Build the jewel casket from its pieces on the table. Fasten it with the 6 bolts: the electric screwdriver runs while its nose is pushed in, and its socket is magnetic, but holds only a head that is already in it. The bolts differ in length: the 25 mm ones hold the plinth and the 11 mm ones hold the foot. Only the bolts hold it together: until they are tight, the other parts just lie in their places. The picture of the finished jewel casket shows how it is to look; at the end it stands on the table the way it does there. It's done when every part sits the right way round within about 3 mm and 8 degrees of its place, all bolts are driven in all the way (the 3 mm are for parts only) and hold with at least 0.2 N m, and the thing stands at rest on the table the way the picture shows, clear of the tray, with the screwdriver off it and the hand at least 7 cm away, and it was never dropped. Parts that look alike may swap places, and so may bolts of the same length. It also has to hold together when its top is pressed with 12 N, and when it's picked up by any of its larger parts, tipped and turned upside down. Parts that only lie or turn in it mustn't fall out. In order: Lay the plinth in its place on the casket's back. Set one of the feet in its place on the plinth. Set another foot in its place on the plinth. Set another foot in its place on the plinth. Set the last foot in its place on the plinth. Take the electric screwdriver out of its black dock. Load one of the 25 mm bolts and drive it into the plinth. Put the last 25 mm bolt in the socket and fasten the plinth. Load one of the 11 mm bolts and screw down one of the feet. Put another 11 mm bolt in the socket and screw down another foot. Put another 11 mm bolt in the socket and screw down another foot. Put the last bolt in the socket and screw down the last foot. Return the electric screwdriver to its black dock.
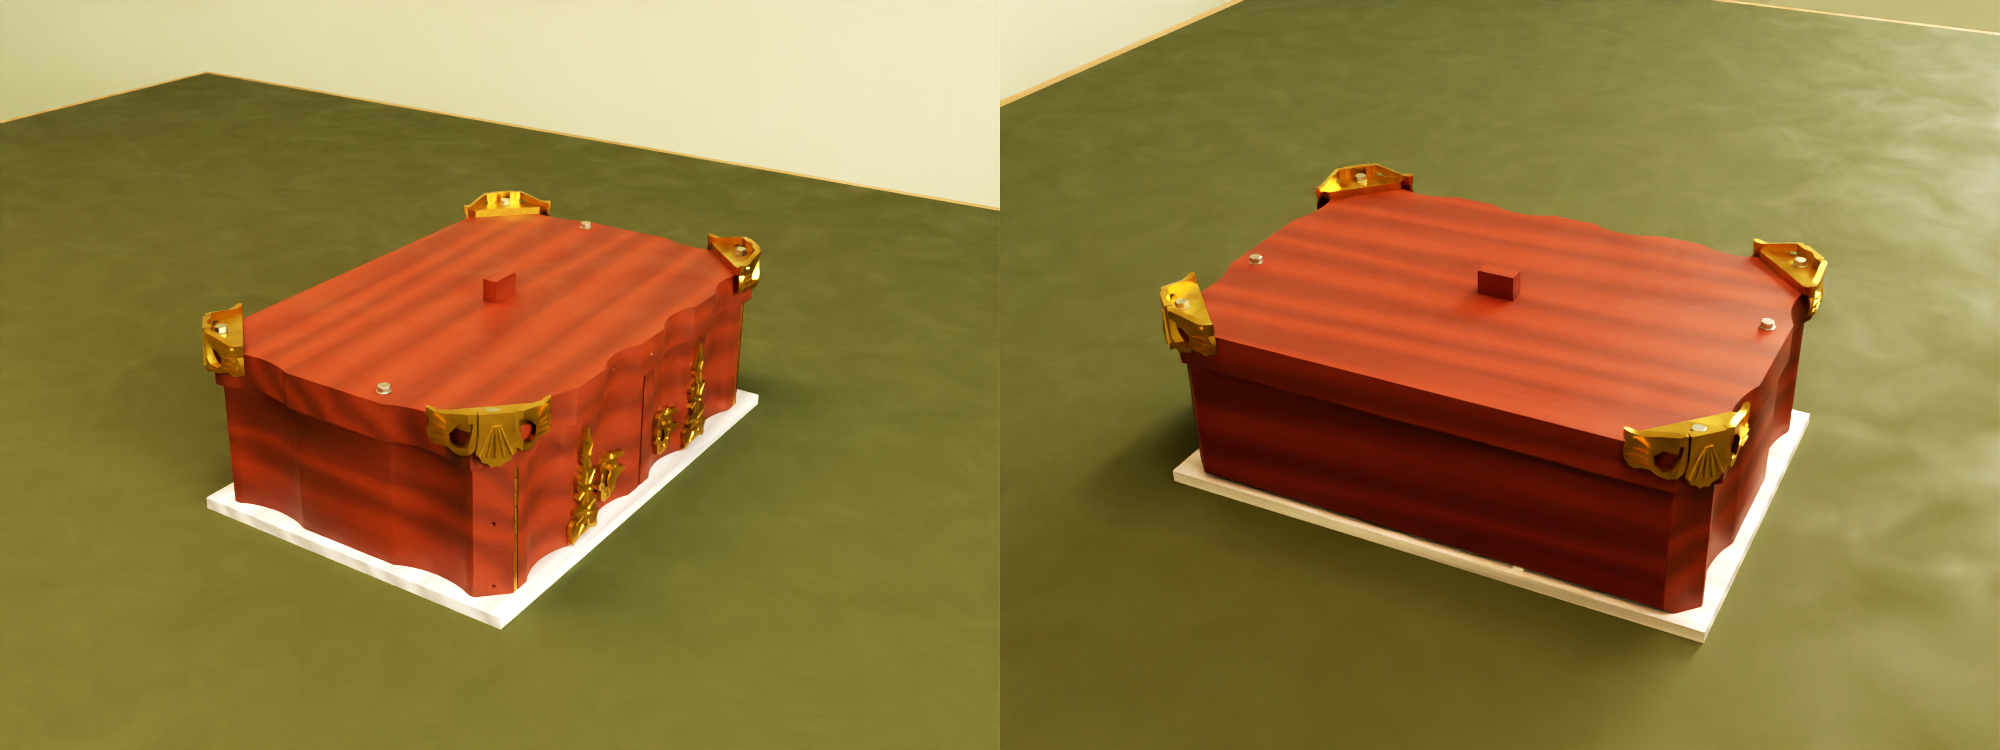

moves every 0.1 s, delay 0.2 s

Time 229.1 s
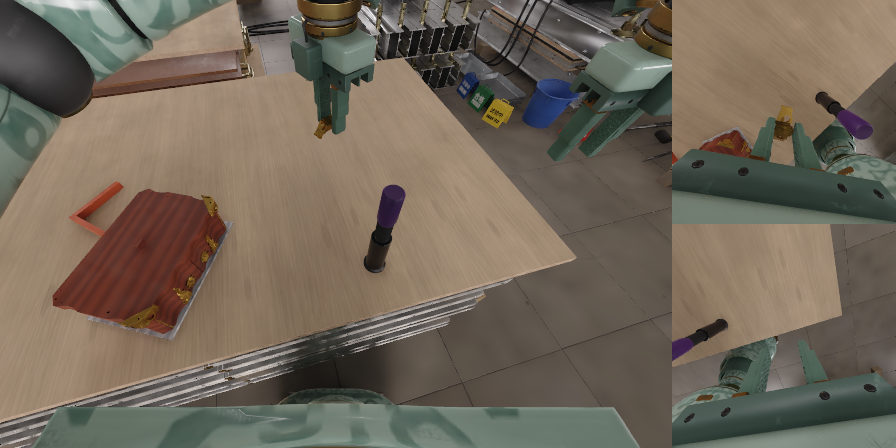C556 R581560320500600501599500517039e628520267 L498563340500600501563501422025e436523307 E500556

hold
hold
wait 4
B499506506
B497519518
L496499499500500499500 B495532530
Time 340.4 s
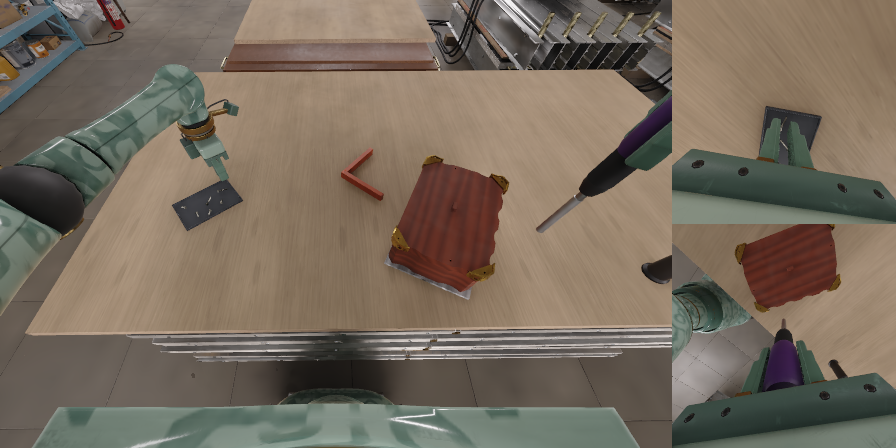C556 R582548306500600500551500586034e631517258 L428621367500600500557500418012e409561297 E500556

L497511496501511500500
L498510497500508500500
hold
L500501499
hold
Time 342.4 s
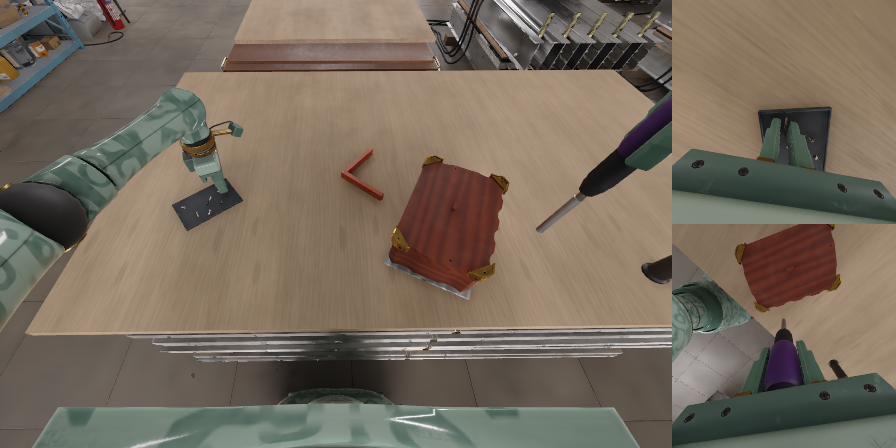C556 R582548306500600500551500586034e631517258 L426629365500600500538500407012e408565295 E500556

hold
L501501499
L501501499
L500501499
L500499499
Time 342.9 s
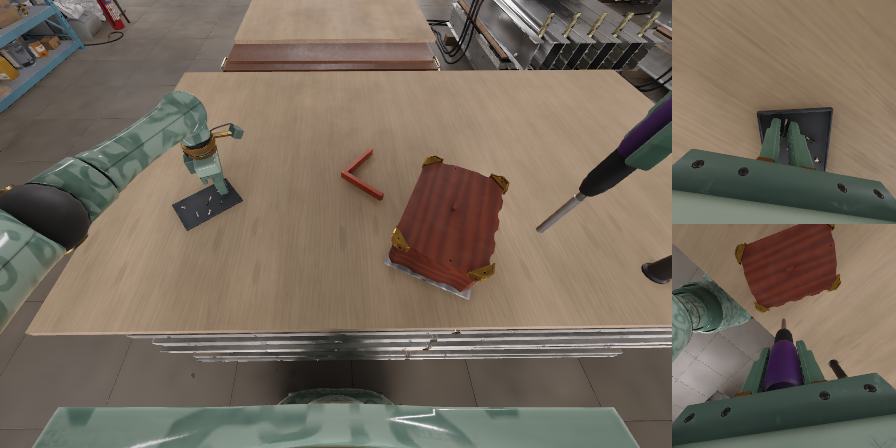C556 R582548306500600500551500586034e631517258 L426631365500600500538500407012e409565295 E500556

hold
hold
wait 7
L500500500500500500496
hold
hold
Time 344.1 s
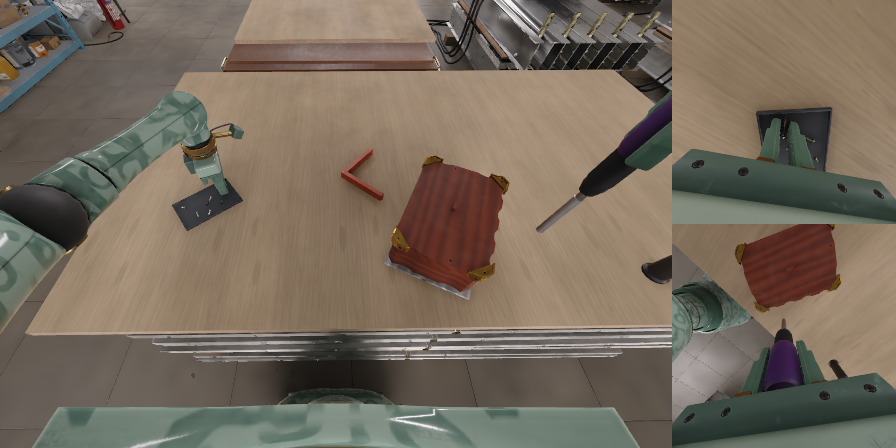C556 R582548306500600500551500586034e631517258 L426630365500600500538500407008e408565295 E500556

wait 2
L498499499
L497499498500501500504
L497499498500501500504
L497499499
hold
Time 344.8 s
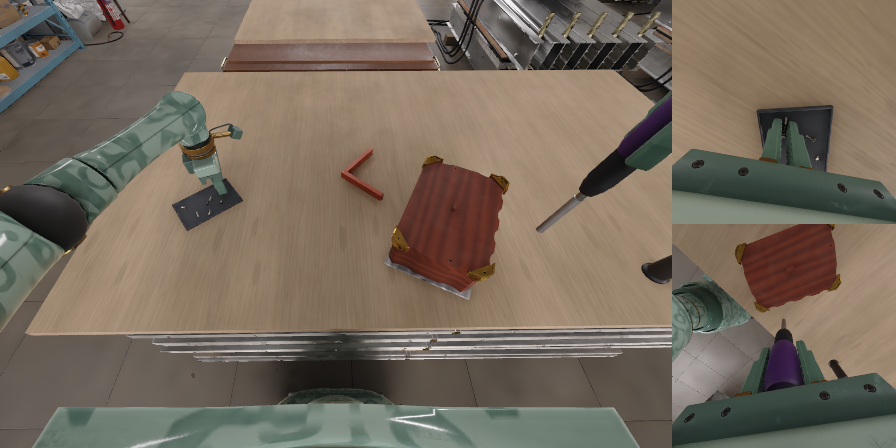C556 R582548306500600500551500586034e631517258 L425630365500600500537500407009e408565295 E500556

L500499499
L500499499500500500497
hold
hold
L500499499500500500497
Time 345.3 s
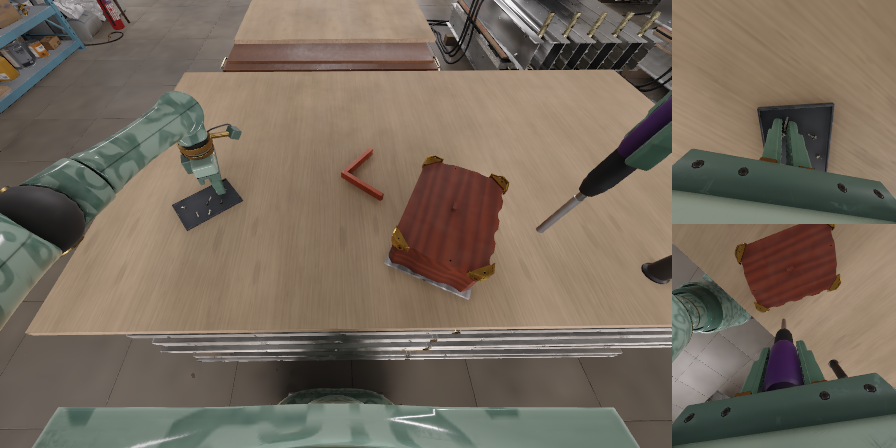C556 R582548306500600500551500586034e631517258 L425630364500600500537500407002e407565295 E500556

hold
hold
hold
hold
hold
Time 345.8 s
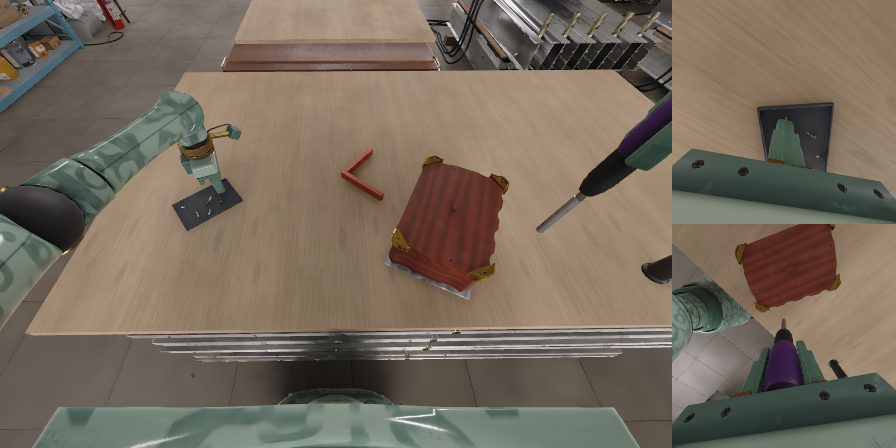C556 R582548306500600500551500586034e631517258 L425630364500600500537500407000e407565295 E500556

hold
hold
hold
hold
hold
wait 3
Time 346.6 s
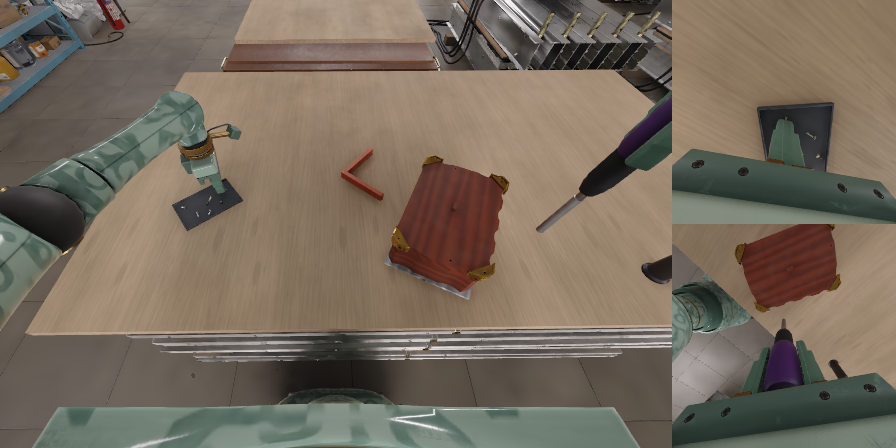C556 R582548306500600500551500586034e631517258 L425630364500600500537500407000e407565295 E500556

hold
hold
hold
hold
hold
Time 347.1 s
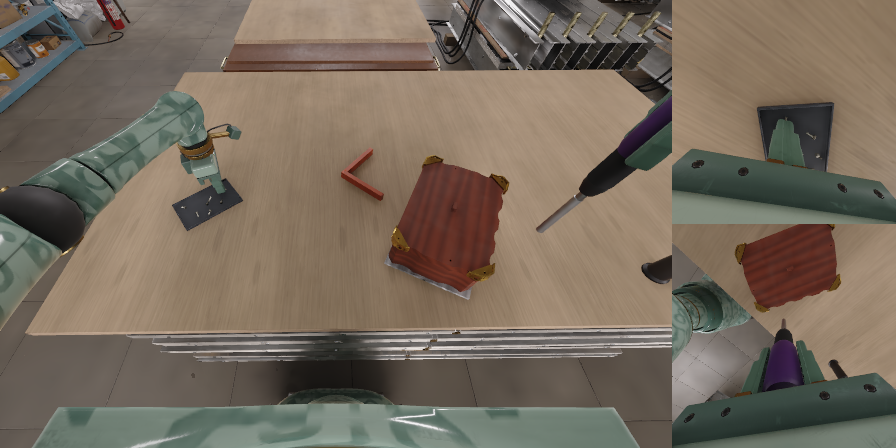C556 R582548306500600500551500586034e631517258 L425630364500600500537500407000e407565295 E500556

hold
hold
hold
hold
hold
hold
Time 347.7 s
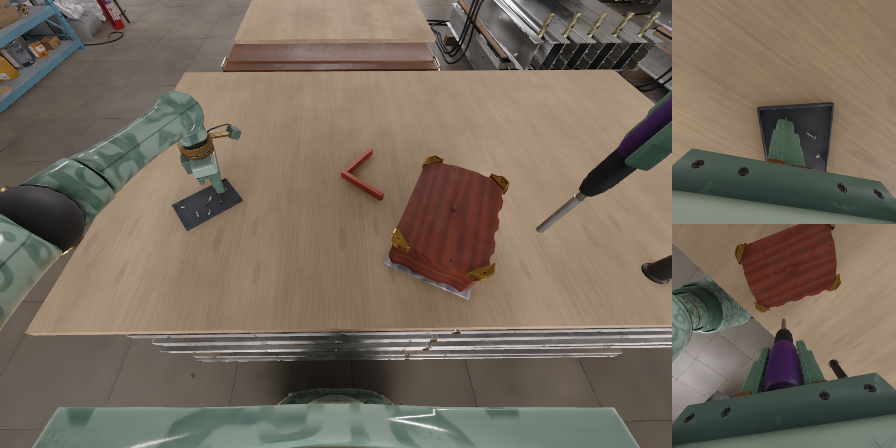C556 R582548306500600500551500586034e631517258 L425630364500600500537500407000e407565295 E500556

hold
hold
hold
hold
hold
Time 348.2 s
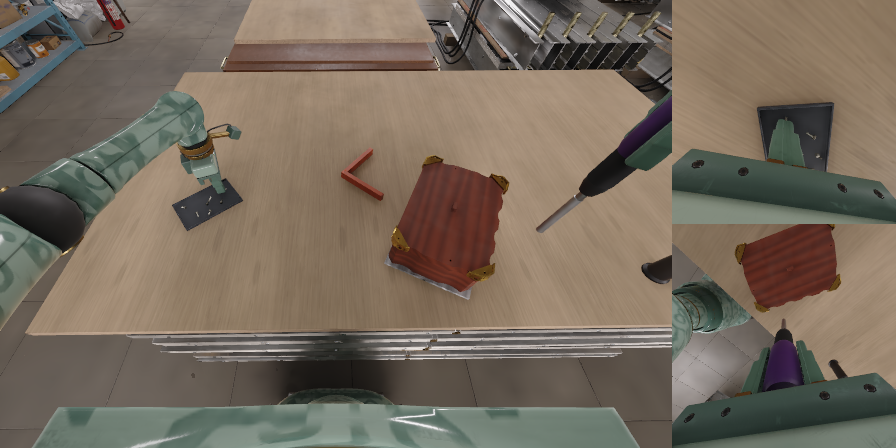C556 R582548306500600500551500586034e631517258 L425630364500600500537500407000e407565295 E500556

hold
hold
hold
hold
hold
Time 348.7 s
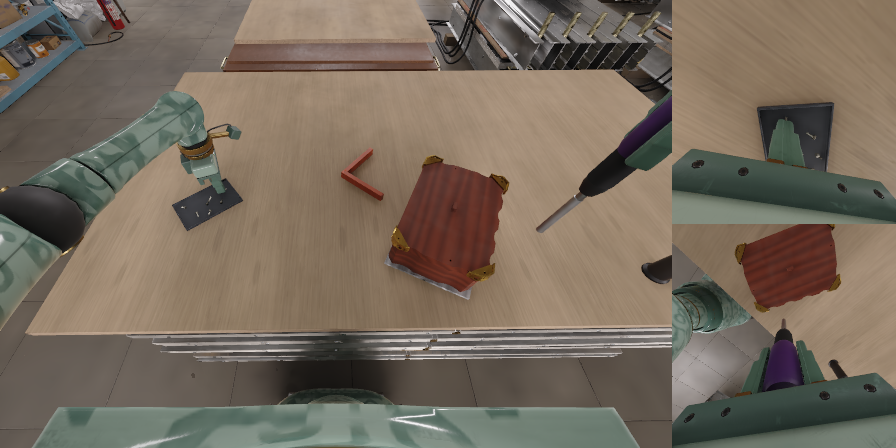C556 R582548306500600500551500586034e631517258 L425630364500600500537500407000e407565295 E500556

hold
hold
hold
hold
hold
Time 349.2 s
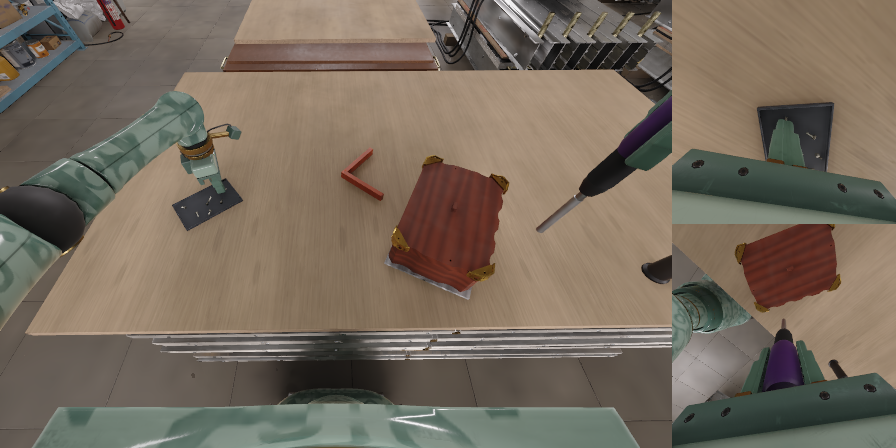C556 R582548306500600500551500586034e631517258 L425630364500600500537500407000e407565295 E500556

hold
hold
hold
hold
hold
hold
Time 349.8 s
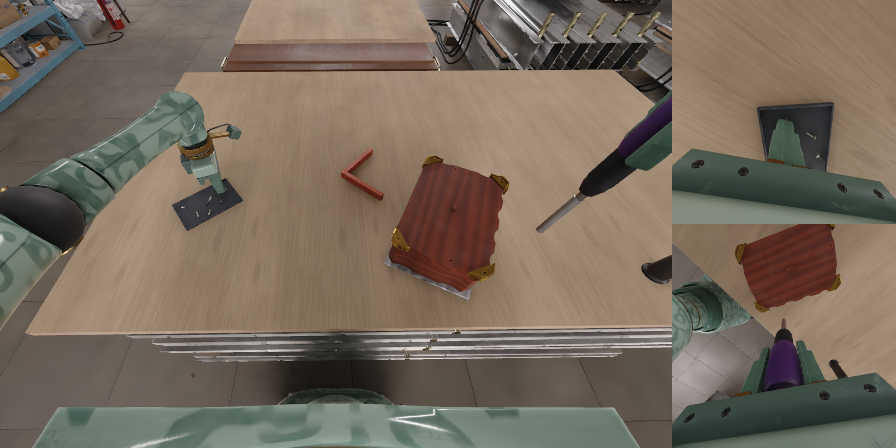C556 R582548306500600500551500586034e631517258 L425630364500600500537500407000e407565295 E500556

hold
hold
hold
hold
hold
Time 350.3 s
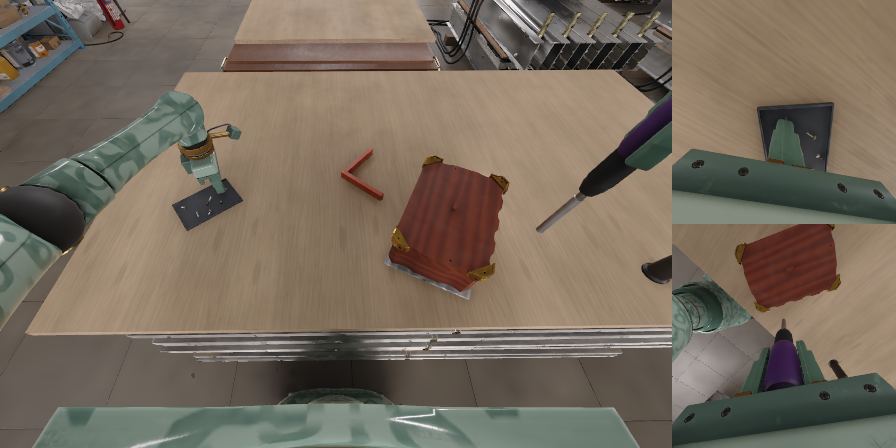C556 R582548306500600500551500586034e631517258 L425630364500600500537500407000e407565295 E500556

hold
hold
hold
hold
hold
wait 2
